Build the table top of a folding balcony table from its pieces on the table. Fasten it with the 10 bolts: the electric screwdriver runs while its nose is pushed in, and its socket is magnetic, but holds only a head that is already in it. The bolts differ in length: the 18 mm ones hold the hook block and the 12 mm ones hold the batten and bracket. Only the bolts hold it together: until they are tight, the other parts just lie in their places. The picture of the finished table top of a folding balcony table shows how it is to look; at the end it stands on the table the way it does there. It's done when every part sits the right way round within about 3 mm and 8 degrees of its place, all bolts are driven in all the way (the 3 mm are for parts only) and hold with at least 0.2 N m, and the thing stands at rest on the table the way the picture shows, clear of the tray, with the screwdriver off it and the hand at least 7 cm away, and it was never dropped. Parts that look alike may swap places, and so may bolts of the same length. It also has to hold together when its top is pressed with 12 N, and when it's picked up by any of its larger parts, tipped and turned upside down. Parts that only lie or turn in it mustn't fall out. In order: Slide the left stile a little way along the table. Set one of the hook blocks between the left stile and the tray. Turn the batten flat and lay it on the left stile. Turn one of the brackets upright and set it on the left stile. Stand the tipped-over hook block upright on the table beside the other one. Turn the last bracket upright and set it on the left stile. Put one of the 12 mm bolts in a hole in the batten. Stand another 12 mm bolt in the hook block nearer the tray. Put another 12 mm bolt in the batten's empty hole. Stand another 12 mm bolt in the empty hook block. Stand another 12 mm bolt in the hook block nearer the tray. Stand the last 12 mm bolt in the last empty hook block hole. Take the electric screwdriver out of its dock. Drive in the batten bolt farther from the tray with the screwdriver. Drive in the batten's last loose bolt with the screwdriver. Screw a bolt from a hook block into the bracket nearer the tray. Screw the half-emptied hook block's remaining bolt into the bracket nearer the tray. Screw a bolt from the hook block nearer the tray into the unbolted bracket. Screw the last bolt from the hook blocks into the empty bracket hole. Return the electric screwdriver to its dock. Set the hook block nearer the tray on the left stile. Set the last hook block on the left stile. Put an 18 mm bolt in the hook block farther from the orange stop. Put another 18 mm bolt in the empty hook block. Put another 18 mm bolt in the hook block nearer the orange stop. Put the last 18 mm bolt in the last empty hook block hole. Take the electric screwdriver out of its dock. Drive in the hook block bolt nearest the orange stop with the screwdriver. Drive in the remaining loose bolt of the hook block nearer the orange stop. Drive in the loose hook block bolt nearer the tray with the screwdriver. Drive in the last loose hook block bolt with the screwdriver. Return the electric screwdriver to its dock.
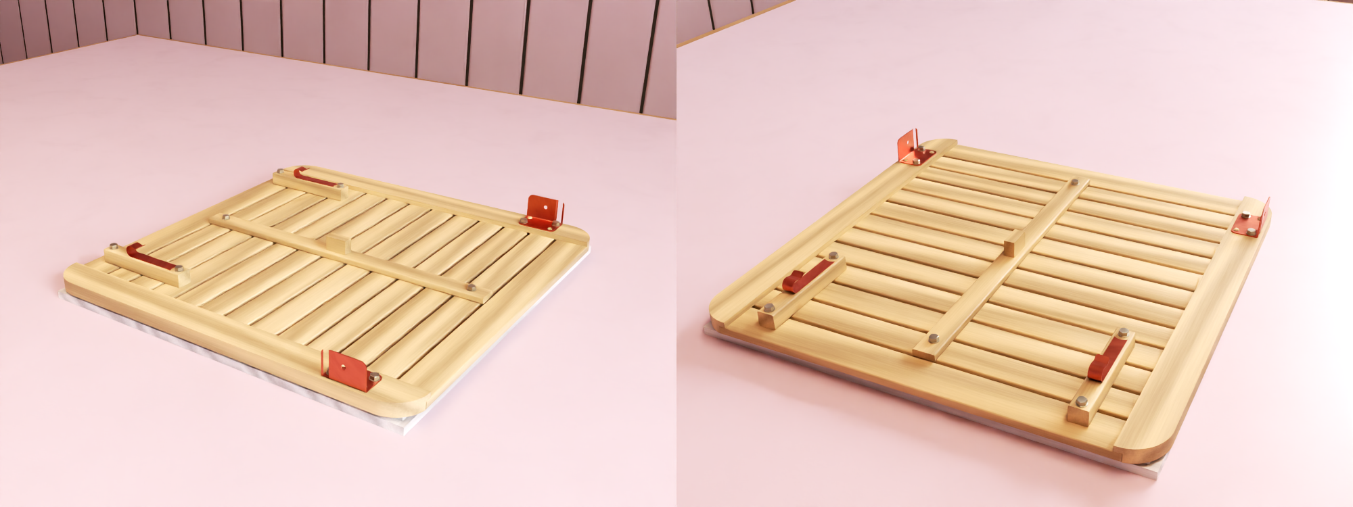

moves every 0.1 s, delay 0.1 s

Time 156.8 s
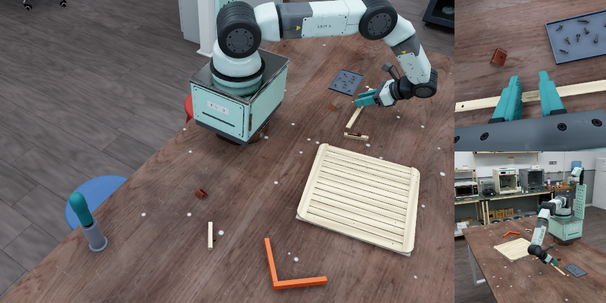C546 R620715521439569540554500584028e600620494

R504502497482500473500
R504503497482500473500
R504503497483500474500
R504503497486500477500
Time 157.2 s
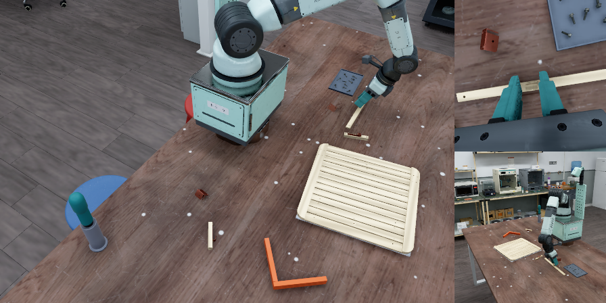C546 R621717520472594518554500584028e593596506

R504504498488500481500
R503506498491500486500
R502506500494500490500
R501503499496500494500
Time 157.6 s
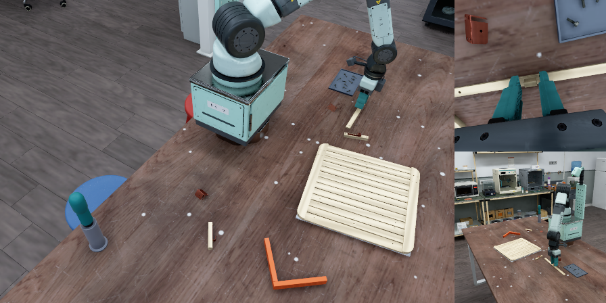C546 R622719519497600502554500584028e587588517

R500501500
hold
hold
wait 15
R501501500500500501500
